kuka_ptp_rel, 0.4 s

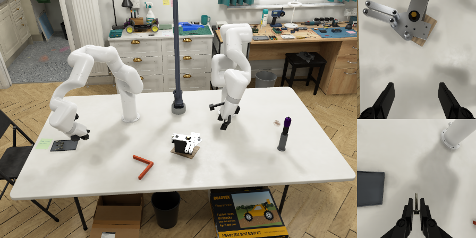R joints -40 23 7 108 -7 84 147, 373 -563 865, -53 26 -81, 3 96 29, 13. L joints -1 -15 9 140 24 55 84, 431 217 955, 0 -29 -96, -100 0 0, 80. Camera 1769 -91 1938, -82 4 -58, 6 100 -2

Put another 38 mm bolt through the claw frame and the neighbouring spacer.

R: PTP_REL {A1 3.11, A2 -12.28, A3 4.25, A4 12.26, A5 9.21, A6 -6.72, A7 -2.69}
R: GRIP(0.2)
